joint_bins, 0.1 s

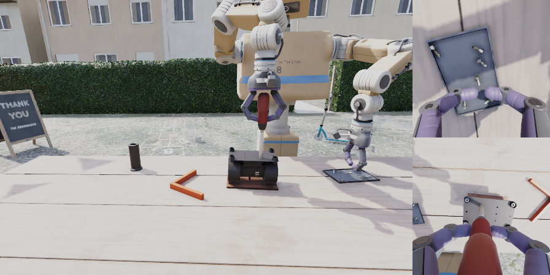R joints 113 4 -126 61 -69 36 -123, 495 -173 220, 0 1 -100, 1 -100 -1, 23, tips 0 -21 130, 0 19 130. L joints 84 15 -111 80 -68 1 154, 391 177 27, -7 0 -100, -100 3 7, 9, tips 0 13 130, 0 -12 131. Torso joints 507. Base. Camera 1154 -297 366, -96 -7 -28, -7 100 -2

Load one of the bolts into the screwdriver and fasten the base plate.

127 129 129 130 128 127 129 17 128 128 128 128 128 128 128 128 128 128 128 128 128 18 128 128 128 128 128 128 128 128 128 128
